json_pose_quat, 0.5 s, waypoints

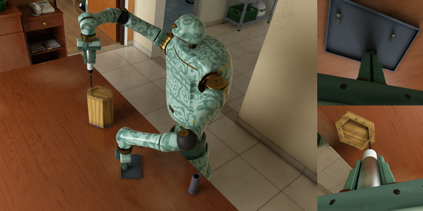R 556 -211 372, 1 0 -100, 98 -17 1, 31. L 515 226 15, 0 0 -100, 25 97 0, 2. Base. Camera 835 1080 1133, -38 -69 -62, -90 42 9
{"right": {"position": [0.556, -0.211, 0.372], "rotation": [0.002, 0.766, 0.643, 0.004], "gripper": 0.031}, "left": {"position": [0.515, 0.226, 0.015], "rotation": [0.002, -0.128, -0.992, 0.000], "gripper": 0.002}, "base": [0.000, 0.000, 0.000]}

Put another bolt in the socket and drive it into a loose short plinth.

{"right": {"position": [0.554, -0.208, 0.371], "rotation": [-0.001, 0.765, 0.643, 0.001], "gripper": 0.000}, "left": {"position": [0.515, 0.226, 0.014], "gripper": 0.005}}
